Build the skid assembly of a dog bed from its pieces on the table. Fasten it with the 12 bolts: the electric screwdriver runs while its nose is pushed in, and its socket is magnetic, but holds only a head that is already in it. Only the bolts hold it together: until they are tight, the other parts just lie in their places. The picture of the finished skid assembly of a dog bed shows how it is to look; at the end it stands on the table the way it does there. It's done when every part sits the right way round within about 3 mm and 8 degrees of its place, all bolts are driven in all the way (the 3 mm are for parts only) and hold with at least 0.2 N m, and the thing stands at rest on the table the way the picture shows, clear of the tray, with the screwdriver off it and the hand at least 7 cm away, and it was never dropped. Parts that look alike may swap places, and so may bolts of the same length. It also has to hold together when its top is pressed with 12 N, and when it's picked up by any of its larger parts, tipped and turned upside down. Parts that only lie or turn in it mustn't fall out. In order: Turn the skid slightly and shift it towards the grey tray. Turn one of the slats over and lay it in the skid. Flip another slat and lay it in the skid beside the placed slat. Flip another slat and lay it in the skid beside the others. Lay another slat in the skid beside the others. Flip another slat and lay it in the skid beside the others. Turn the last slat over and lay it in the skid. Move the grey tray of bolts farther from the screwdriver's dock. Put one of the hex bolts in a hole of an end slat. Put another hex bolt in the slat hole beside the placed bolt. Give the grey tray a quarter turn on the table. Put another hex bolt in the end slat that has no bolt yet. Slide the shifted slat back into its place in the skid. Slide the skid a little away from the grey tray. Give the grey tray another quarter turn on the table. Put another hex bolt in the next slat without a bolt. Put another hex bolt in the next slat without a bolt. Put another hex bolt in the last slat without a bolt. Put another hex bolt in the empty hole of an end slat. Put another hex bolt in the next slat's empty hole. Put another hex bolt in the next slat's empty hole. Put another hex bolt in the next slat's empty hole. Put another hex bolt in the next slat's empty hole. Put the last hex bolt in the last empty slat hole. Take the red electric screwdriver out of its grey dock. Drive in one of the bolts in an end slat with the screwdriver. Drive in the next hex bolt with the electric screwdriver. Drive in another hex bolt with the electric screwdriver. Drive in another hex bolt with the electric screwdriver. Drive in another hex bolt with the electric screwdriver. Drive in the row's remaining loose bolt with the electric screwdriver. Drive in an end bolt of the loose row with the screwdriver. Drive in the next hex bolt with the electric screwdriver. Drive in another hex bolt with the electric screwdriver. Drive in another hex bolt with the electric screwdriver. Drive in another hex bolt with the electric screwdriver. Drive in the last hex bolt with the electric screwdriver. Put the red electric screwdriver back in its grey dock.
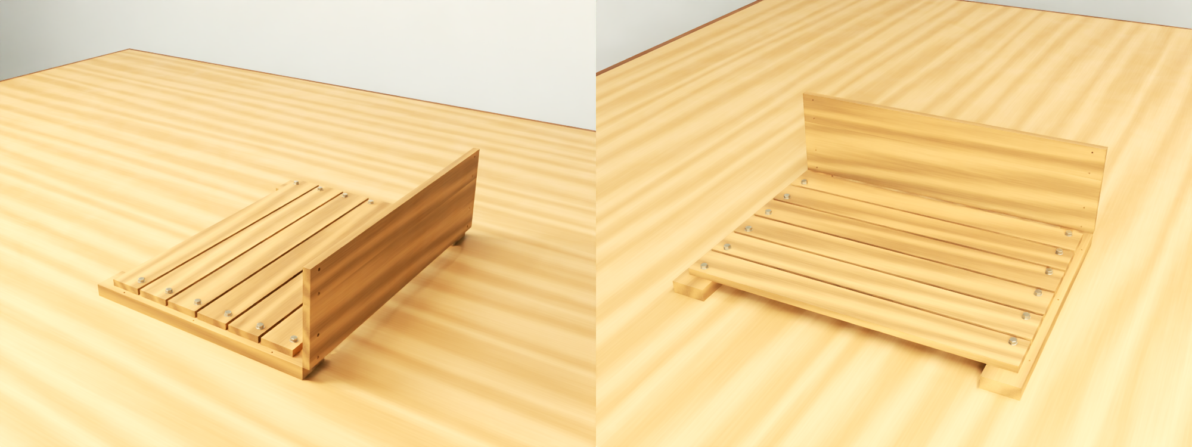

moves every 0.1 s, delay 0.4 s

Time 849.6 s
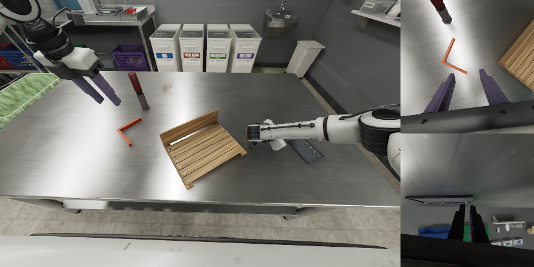C550 R612624349587542527477486596011e594548292 L420572344507598520597498477056e376527273 E502551

hold
hold
hold
hold
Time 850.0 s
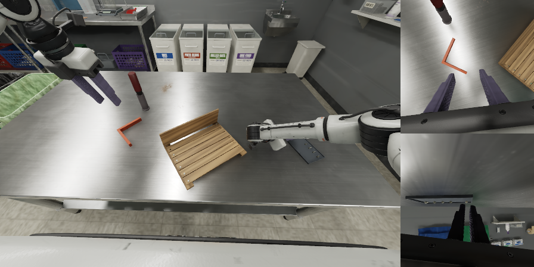C550 R612624349587542527477486596011e594548292 L420572344507598520597498477056e376527273 E502551

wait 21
R504500501
R509500502
R517501504
R524502506500501500500
R525503506
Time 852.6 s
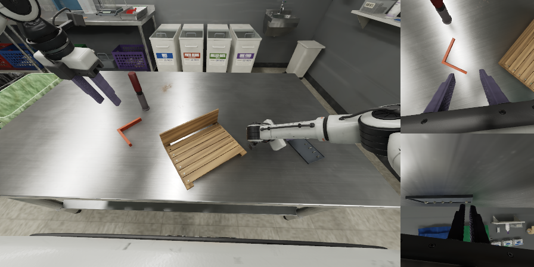C550 R612624349587542527476486596011e594548292 L420572344507598520597498477056e376527273 E502551

R524503505e510505493
R517505504
R508507502
R502507501
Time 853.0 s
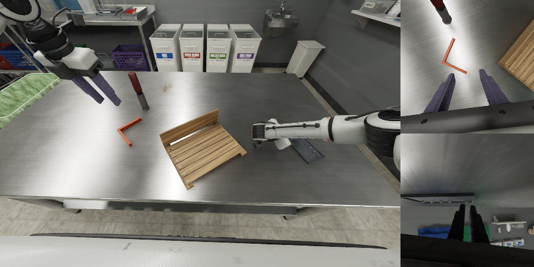C550 R620624351587542526478486596011e598548291 L420572344507598520597498477056e376527273 E502551

R500506500
hold
hold
R500501500500500500489
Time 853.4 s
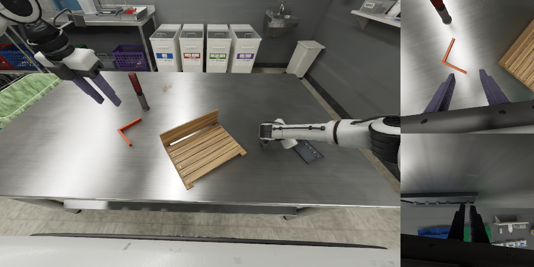C550 R626627353587542526478486596011e599551289 L420573344507598520597498477056e376527273 E502551

hold
hold
hold
hold
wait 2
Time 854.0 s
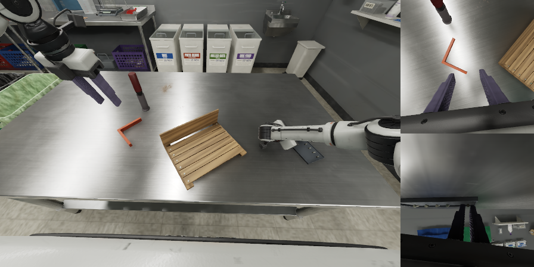C550 R626628353587541526477486596011e599551289 L420573344507598520597498477056e376527273 E502551

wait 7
R500500500
R499497500499500501500
R496492500499500502500
R489485502499500506500
R480482503497499510500
R470482504496499515500
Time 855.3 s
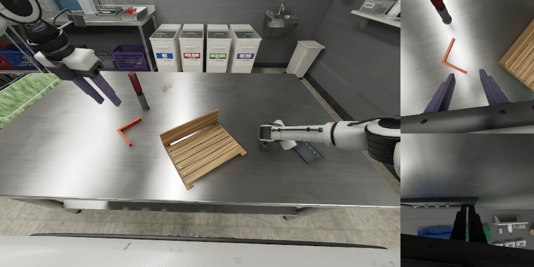C550 R626628353587542526477486596006e599551289 L420573344507598520597498477056e376527273 E502551

R460485506495499519500
R454488507494499521500
R450491507494498521500e497486503
R449493507494498521500 Le500500500
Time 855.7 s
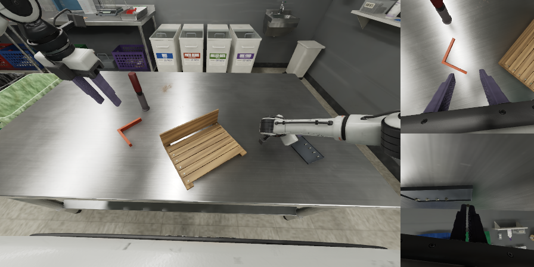C550 R620622354581553526478487597006e603543288 L420573344507598520597498477056e376527273 E502551

R448495507494498521500
R448497507494498520500e490497507
R447496507494498520500
R447496506494498520500
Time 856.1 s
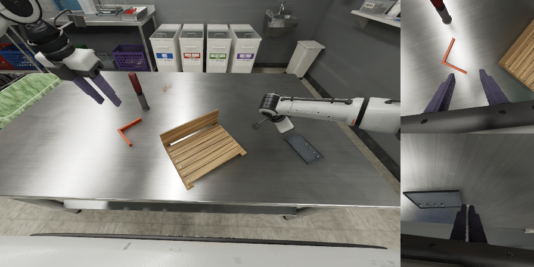C550 R599618357560577522479488597006e602539289 L420574344507598520597498477056e376528273 E502551

R447498506493498520500
R447499506493498520500
R447500506494499520500e481506509
R447501506494499520500 Le500498499
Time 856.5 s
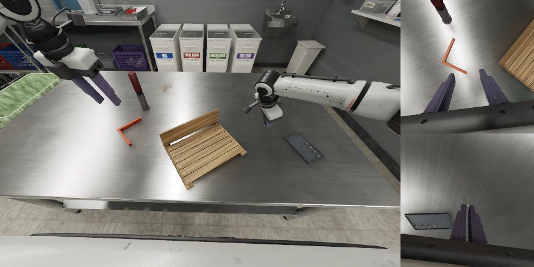C550 R575615360532593515480491598006e597537292 L419572344507598520597498477056e376527273 E502551

R449502506494498520500
R454505505494498518500
R461508504495499514500
R473507503497499509500
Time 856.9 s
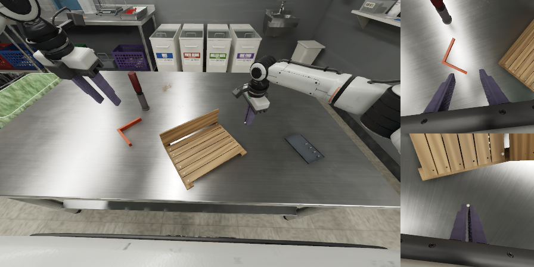C550 R552614362502600505480496598006e588539297 L420572344507598520597498477056e376526273 E502551

R484506503499499505500
hold
R498501500500500501500
R501500500
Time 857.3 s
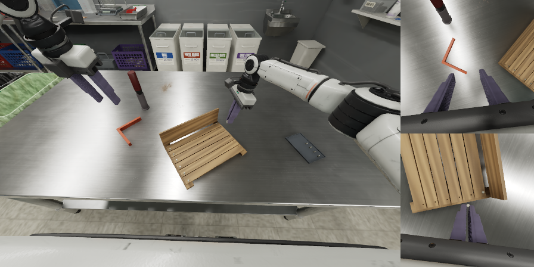C550 R532617364478597496478499598006e577544299 L420571344507598520597498477056e376526273 E502551

hold
hold
hold
hold
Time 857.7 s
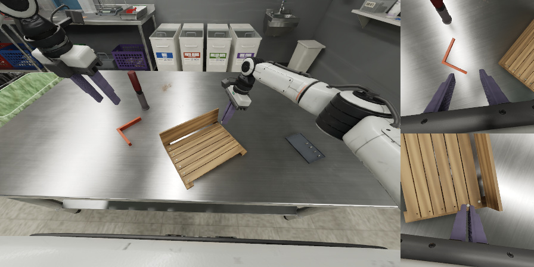C550 R529618365474597495477499597006e576545299 L420571344507598520597498477056e376526273 E502551

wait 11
R500501500
R500507500
R500513500
R500516500
R500515500
R500511500
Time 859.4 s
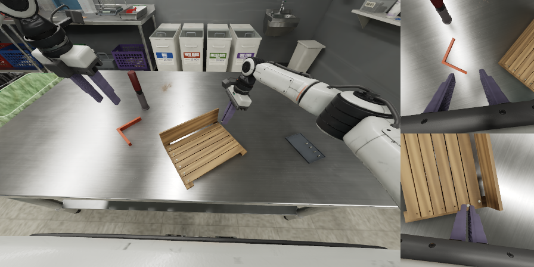C550 R530620365474597495477499597006e575546299 L420571344507598520597498477056e376526273 E502551

R500507501
hold
R500501501
R500501501
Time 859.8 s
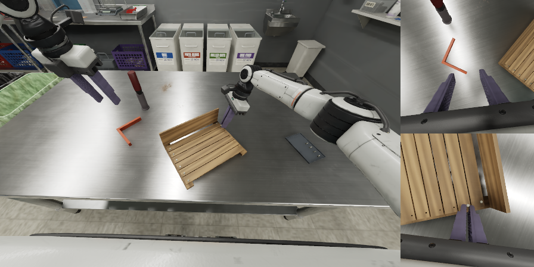C550 R530625365474597495477499597006e574549299 L420571344507598520597498477056e376526273 E502551

R499501500
R499501499
R500501498
R501501498
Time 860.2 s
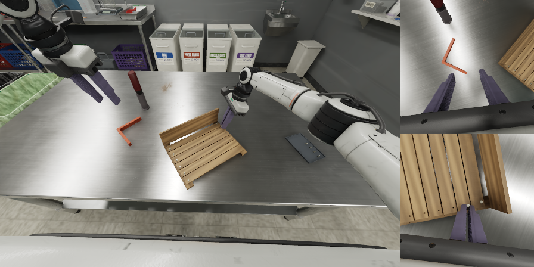C550 R529626365474596495477499597006e573549299 L420571344507598520597498477056e376526273 E502551

hold
R502500499
R502500500
R502501501
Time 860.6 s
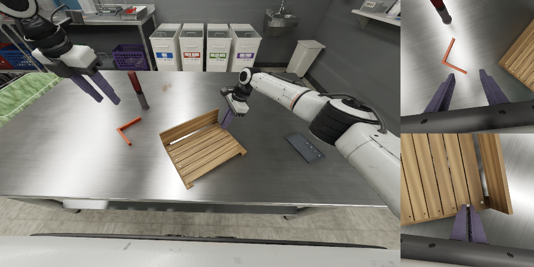C550 R529626365474597495477499597006e574549299 L420571344507598520597498477056e376526273 E502551

hold
R501500502
R500500502
R500501501
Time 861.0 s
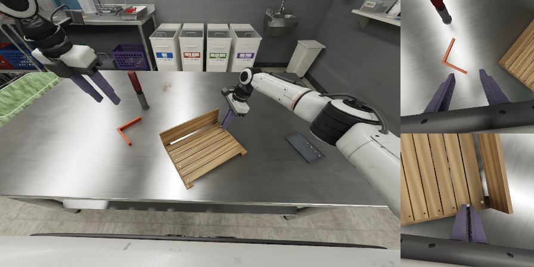C550 R530626365474596495477499597006e574550299 L420571344507598520597498477056e376526273 E502551

R500501500
hold
hold
hold
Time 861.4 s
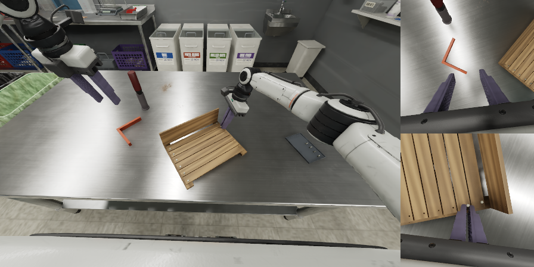C550 R530627365474597495477499597006e573550299 L420571344507598520597498477056e376526273 E502551

hold
hold
hold
hold
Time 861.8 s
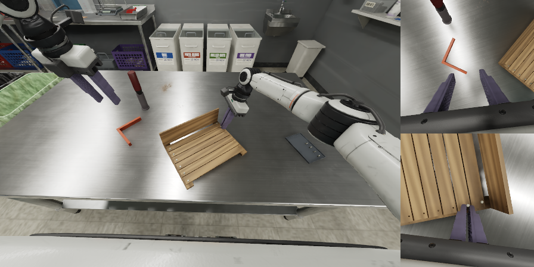C550 R530627365474597495477499597006e573550299 L420571344507598520597498477056e376526273 E502551

R500501500500500500515
R500501500500500500505
R500500500
hold
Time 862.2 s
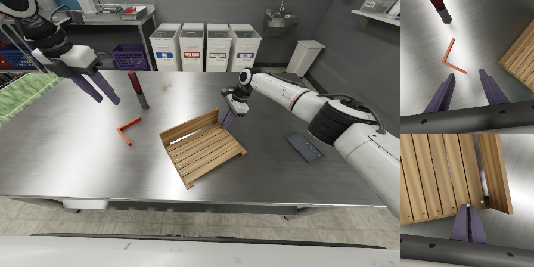C550 R530627365474597495477499597006e573550299 L420571344507598520597498477056e376526273 E502551

hold
R500498500
R500495500
R504490499501500497500
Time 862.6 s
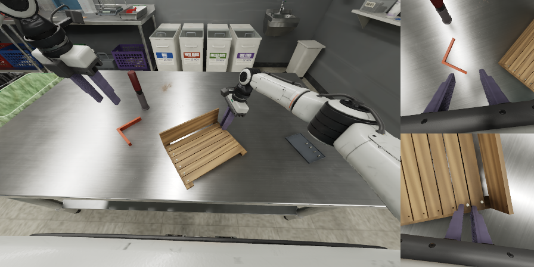C550 R530627365474597495477499597011e573550299 L420571344507598520597498477056e376526273 E502551

R510485497501500494500
R521484493502499489500
R532486490504499484500e523482497
R541490488505499480500
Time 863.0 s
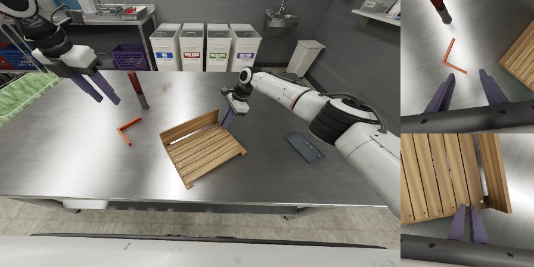C550 R530624365476597496477499597011e575548299 L420571344507598520597498477056e376526273 E502551

R547494486505498477500
R549497484505498477500
R550498483505498478500e520488493
R550499483505498478500
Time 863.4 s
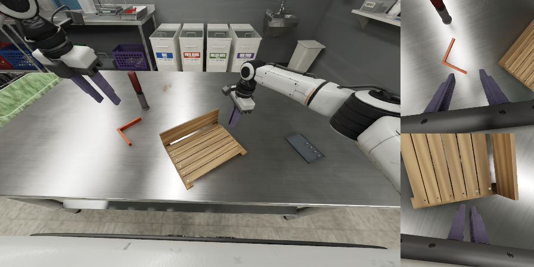C550 R546618360504600502475499597011e584542298 L420572344507598520597498477056e376526273 E502551

R549499484506498478500
R548500484505499478500
R548501484505499479500
R548501484506499479500e511499494
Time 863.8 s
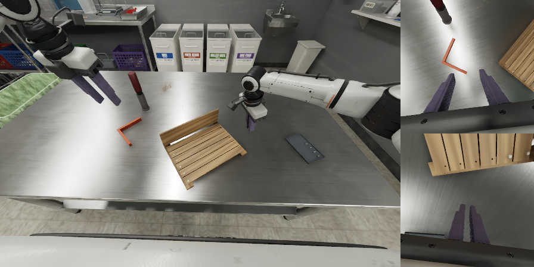C550 R566618354533594511472499596011e594538294 L420572344507598520597498477056e376526273 E502551

R548502484506499479500
R547504486506498479500
R546507486506498479500
R541509486506499481500
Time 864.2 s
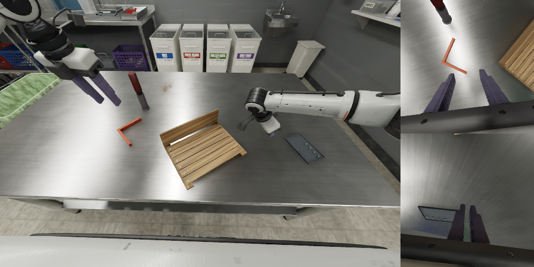C550 R587617346561577520470499595011e600537291 L419572344507598520597498477056e376526273 E502551

R534511488505499485500
R524511491503499489500e498510500
R514510494502500494500
R506506498501500497500
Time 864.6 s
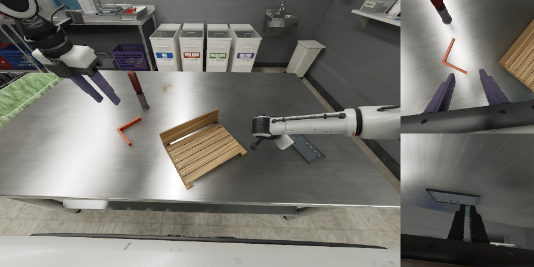C550 R607619340580553528467500594011e603541288 L419571344507598520597498477056e376526273 E502551

hold
hold
hold
hold
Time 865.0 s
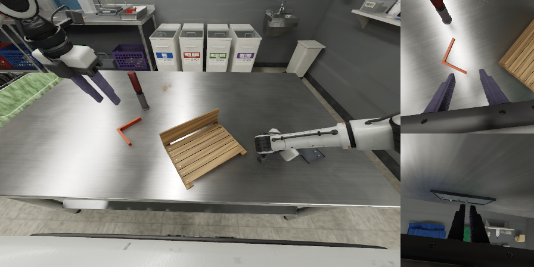C550 R615623337585542531466500594011e603544288 L420571344507598520597498477056e376526273 E502551

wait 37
R501500500
R506500502
R513501505
R520502507
R524503508e511502492
